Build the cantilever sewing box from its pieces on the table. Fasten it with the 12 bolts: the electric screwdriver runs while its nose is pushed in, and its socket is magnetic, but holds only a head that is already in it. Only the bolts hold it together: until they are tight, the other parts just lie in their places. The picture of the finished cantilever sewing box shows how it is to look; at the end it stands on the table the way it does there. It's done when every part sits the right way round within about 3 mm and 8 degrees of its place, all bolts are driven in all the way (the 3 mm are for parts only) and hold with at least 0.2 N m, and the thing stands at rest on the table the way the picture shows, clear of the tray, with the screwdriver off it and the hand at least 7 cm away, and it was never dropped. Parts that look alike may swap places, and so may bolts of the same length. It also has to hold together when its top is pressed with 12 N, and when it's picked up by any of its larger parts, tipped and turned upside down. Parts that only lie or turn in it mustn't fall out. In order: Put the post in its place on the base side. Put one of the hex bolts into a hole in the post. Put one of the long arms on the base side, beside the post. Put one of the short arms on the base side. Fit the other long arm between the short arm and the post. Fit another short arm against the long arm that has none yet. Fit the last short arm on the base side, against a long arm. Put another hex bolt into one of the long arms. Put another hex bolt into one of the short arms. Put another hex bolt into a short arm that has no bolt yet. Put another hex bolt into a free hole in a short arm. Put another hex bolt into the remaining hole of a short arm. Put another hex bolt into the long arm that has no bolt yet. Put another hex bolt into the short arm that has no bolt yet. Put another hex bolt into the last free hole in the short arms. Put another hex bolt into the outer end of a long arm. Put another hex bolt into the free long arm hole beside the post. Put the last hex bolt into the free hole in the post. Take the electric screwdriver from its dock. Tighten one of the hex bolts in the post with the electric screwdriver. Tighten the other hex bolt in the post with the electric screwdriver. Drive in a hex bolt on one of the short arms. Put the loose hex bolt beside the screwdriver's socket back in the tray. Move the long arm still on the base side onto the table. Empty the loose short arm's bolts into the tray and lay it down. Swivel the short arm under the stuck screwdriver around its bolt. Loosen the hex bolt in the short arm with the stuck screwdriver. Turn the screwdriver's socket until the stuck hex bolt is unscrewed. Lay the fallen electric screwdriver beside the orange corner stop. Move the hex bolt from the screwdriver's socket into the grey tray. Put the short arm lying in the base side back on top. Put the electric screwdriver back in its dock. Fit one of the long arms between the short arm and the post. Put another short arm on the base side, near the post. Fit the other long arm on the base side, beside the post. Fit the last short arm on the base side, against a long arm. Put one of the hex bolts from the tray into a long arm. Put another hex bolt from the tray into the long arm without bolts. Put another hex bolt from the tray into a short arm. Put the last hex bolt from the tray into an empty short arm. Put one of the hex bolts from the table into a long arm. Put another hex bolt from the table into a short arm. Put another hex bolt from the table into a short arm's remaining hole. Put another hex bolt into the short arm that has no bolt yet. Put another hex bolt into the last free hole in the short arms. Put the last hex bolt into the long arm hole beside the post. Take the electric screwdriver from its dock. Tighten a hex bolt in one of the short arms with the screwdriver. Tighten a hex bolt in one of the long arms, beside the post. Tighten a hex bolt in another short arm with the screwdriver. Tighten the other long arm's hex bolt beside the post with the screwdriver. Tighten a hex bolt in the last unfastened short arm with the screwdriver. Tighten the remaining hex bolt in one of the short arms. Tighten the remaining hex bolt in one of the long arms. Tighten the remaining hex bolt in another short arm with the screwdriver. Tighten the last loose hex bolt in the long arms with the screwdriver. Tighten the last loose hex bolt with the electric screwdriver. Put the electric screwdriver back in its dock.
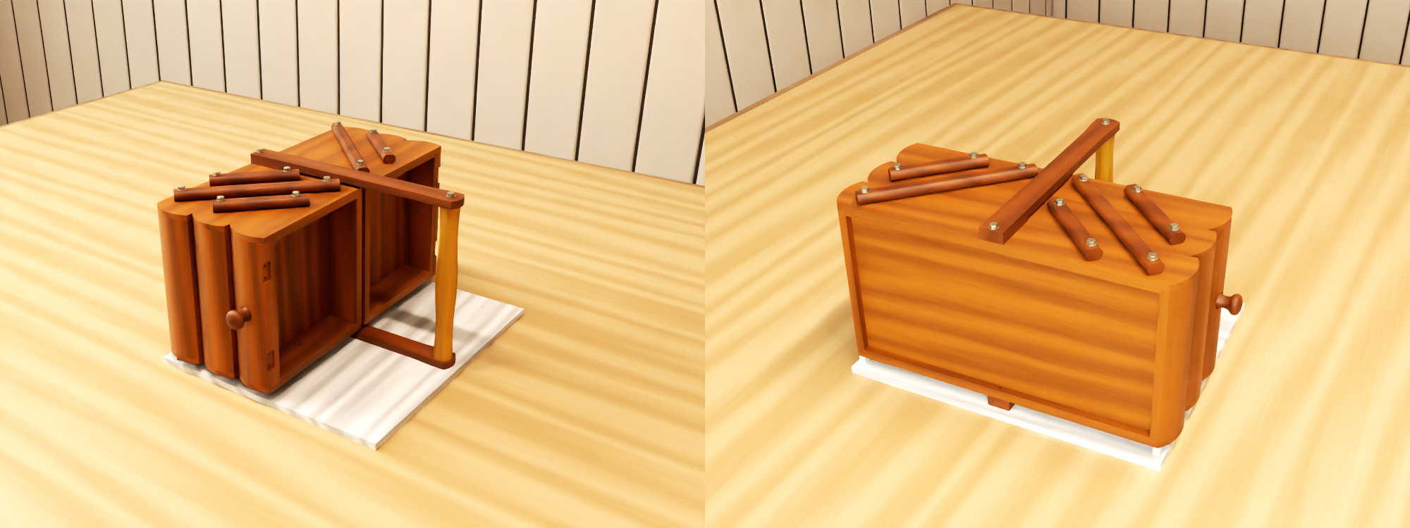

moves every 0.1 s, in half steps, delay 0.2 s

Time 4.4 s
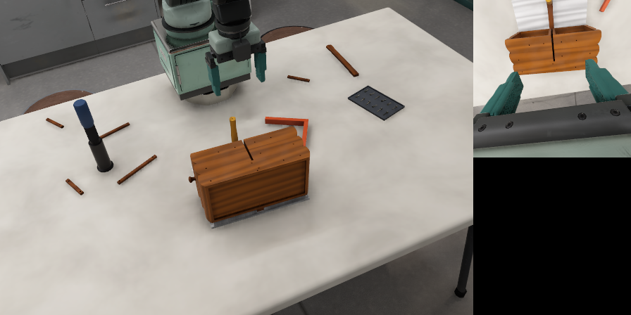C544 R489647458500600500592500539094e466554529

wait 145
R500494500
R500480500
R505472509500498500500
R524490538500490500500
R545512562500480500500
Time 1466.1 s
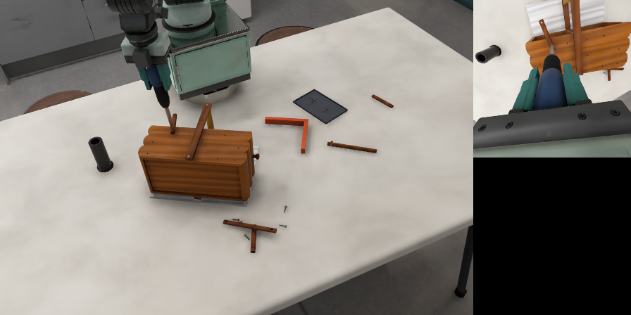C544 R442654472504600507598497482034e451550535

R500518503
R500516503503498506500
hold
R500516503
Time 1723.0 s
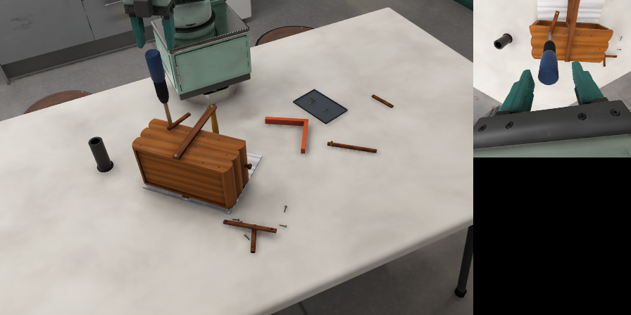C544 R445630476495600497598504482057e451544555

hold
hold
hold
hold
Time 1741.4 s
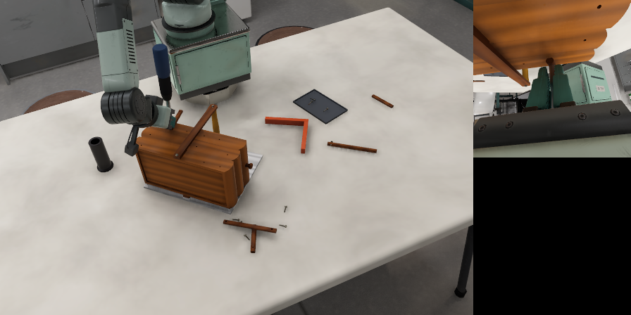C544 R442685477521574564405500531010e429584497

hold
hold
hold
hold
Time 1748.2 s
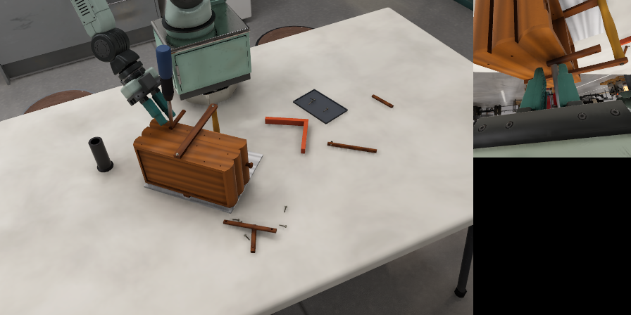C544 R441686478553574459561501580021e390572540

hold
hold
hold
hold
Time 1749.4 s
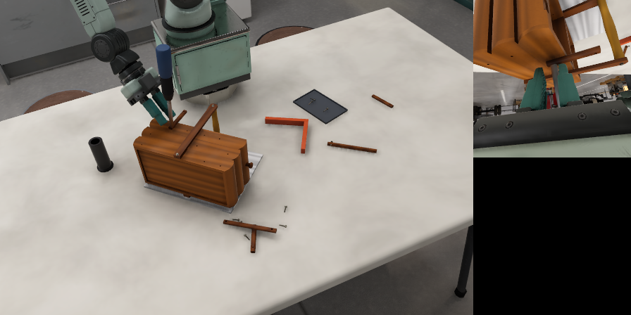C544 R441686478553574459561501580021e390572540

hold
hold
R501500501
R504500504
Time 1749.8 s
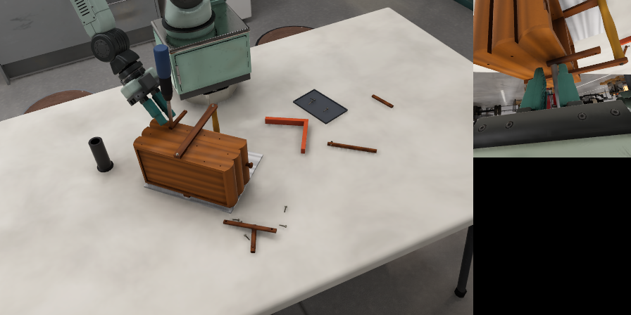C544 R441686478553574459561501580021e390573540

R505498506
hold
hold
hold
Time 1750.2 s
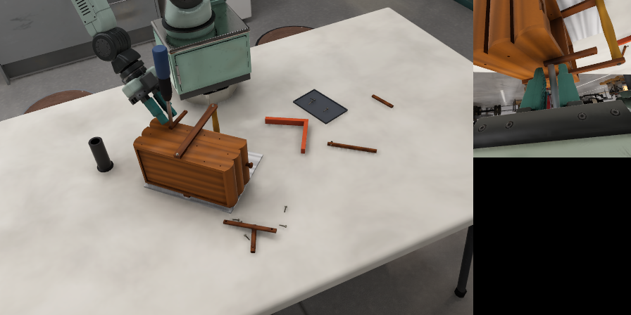C544 R442685479553574459561501580021e389573541

hold
Re494504503
hold
hold
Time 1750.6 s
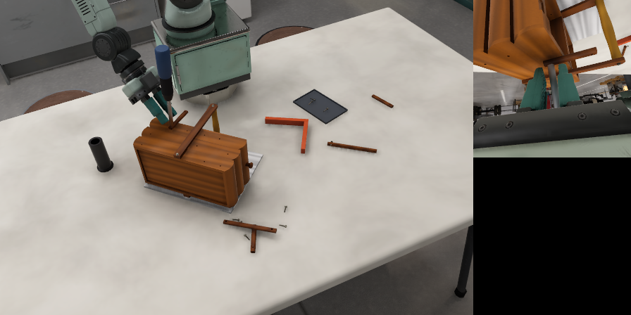C544 R442685479553574459561500580021e389573541

R500502500500500500479
hold
R500500500
hold
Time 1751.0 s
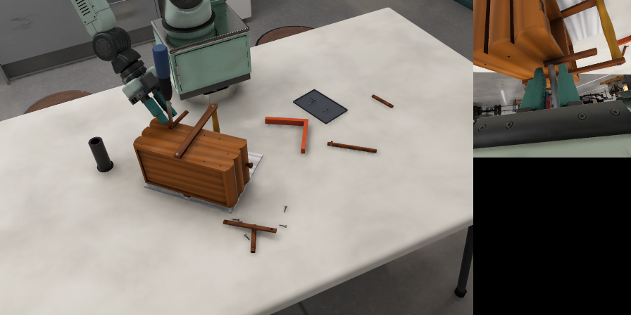C544 R442686479553574459561501579013e388573541

R501500501501498499500
R501500499501486499500
R501500499500470500500
R501500499500462500500
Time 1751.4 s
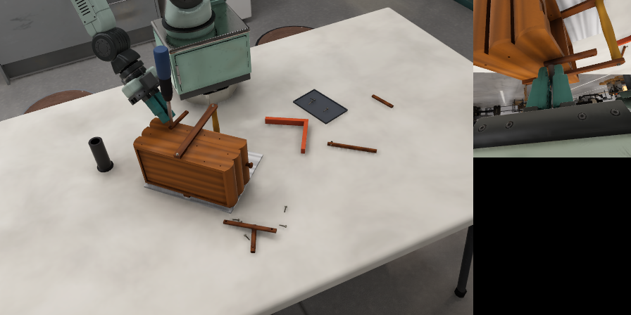C544 R441686479555574462557500582010e392571539

R501500499500462500500
R503500497500462500500
R501500499500462500500
R503500497500462500500
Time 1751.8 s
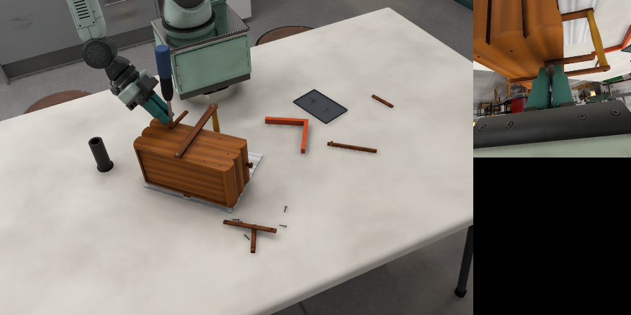C544 R441686479563575479532500595010e399570530

R503500497500464500500
R503500497500462497500
R503500497500462497500
R503500497500462500500
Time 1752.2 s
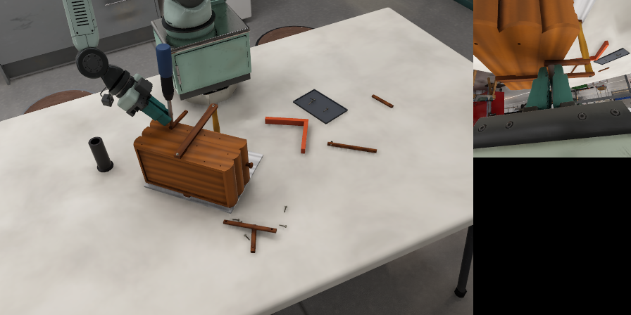C544 R441685479567574498503500600010e402572523

R503500497500462500500
R504500499499462499500
R504500499499462499500
R504500499500462497500
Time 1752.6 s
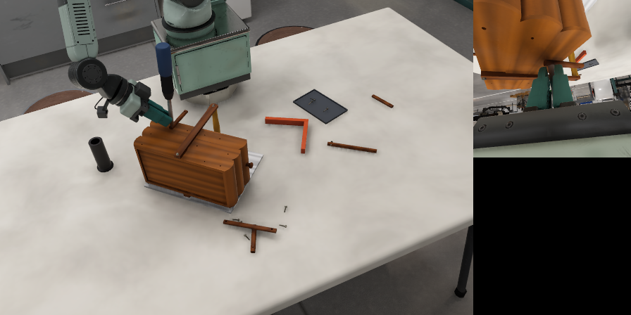C544 R441685478564575517474500597010e405576516

R504500499501462499500
R504500499501462499500
R504500499501462499500
R504500499500462497500
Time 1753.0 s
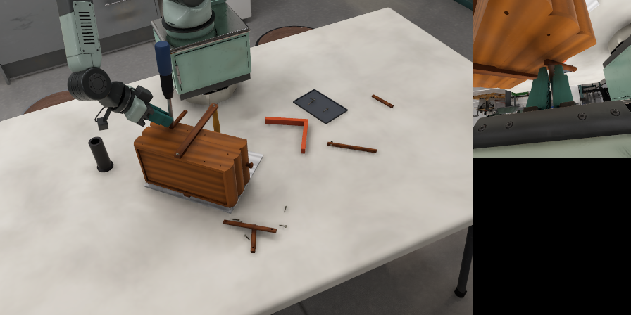C544 R441685478557575535448500585010e408579510

R506502500499462499500
R506502500500462500500
R506502500501462499500
R506502500501464499500
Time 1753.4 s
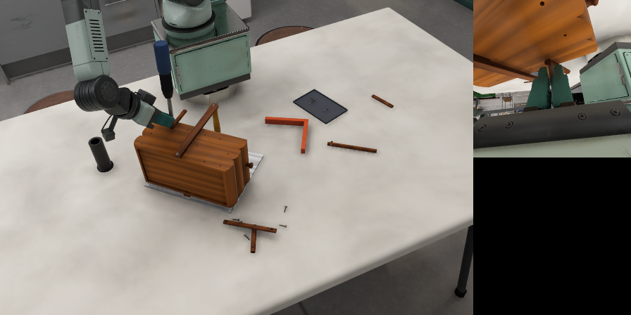C544 R442685478544575549426500567010e412582505

R504502502501462499500
R504502502501462499500
R506502503500462500500
R506500503499462499500
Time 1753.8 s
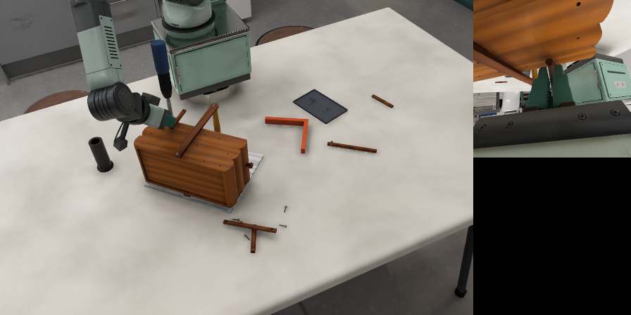C544 R442685477529574560410500543010e416585500

R504500502500464497500
R503502503501478499500
R503502503501492499515
R501502501501498499511
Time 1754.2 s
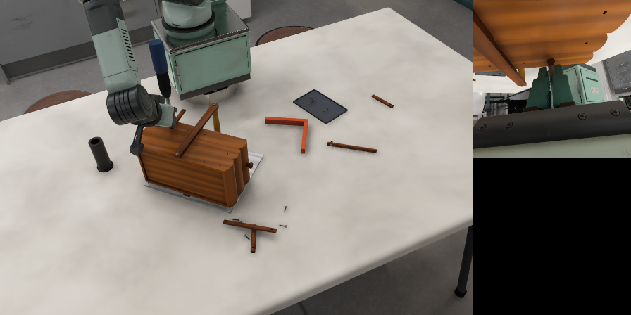C544 R442685477514575565402500520010e421586498

hold
R501500501
R499500501500502500500
R499500501500516500500
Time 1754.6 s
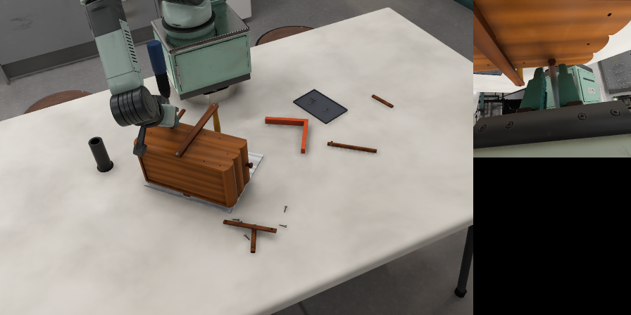C544 R443686477514574566402501519021e421587497

R500500500500530500500
R500500500500536500500
R499500501500538500500
R497500500500538500500
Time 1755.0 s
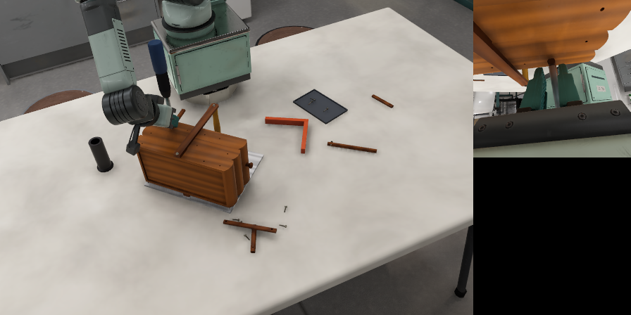C544 R442686478525574562407501537021e417586499

R497498500500538500500
R499498501500540500500
R500500500500538500500
R499500501500538500500
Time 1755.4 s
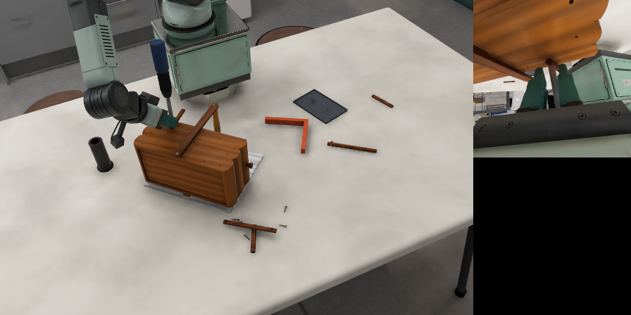C544 R442685478542574552422500562021e412584504

R499500501500538500500
R500500500500536500500
R500500500500538500500
R499500501500538500500
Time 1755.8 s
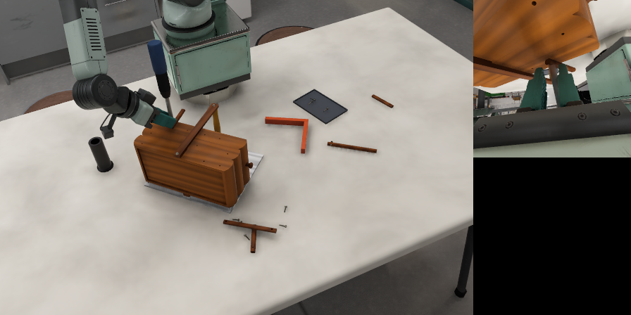C544 R442686478555574538443500582021e408581509

R499500501500538500500
R499500501500538500500
R499500501500536500500
R500500503499536499500
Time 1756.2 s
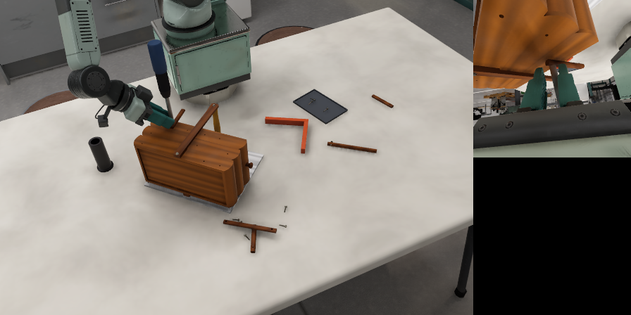C544 R442686478564574521469500595021e404577515

R501498501497538500500
R500498500500538500500
R499500501500538500500
R499500501500536500500
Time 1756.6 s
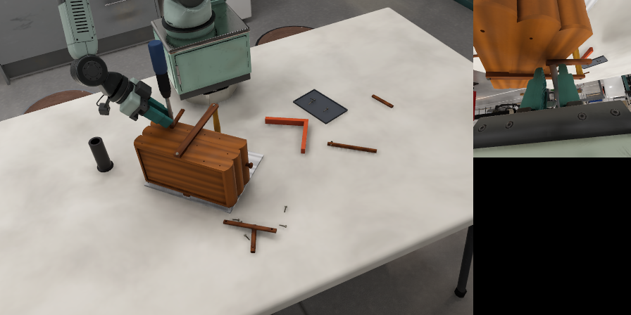C544 R442685478567574502497500600021e401574522

R501500501500536500500
R500500503500538500500
R500500503500538500500
R500500500500538500500
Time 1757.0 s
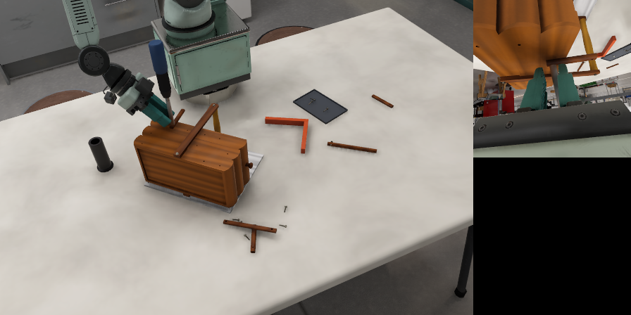C544 R442686479565574483526500597021e398571529

R500500500500536500500
R501500501500536500500
R500500503500536500500
R500498503500524500500
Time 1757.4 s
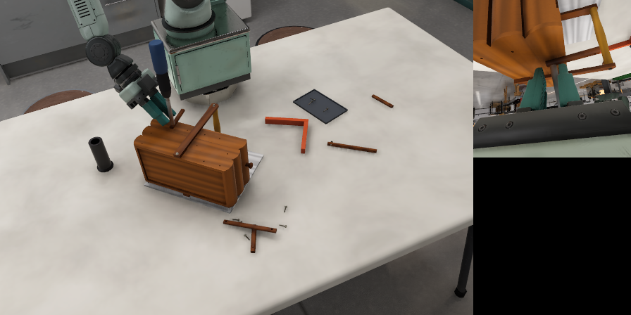C544 R442686479557574465552500585021e392572538

R500498500
hold
hold
Re455540531
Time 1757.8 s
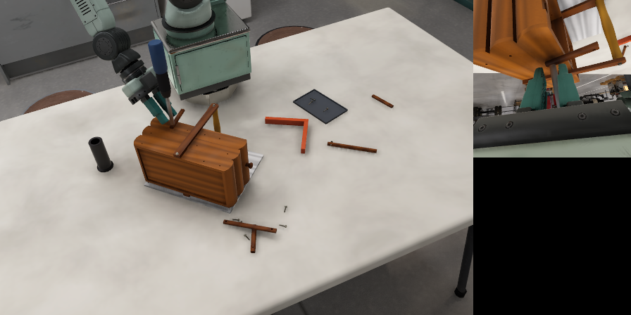C544 R442686479553575459561500579021e386575543

hold
hold
hold
hold
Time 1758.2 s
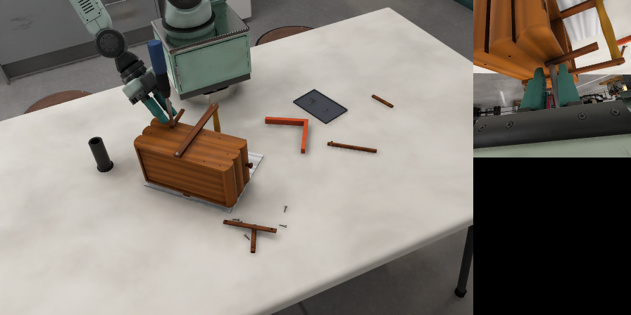C544 R442685479553574459561500580021e380580547

hold
hold
hold
hold
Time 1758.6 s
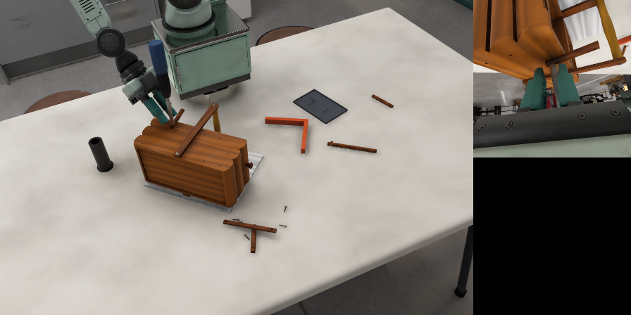C544 R442685479553574459561500580021e381580547

hold
hold
hold
hold
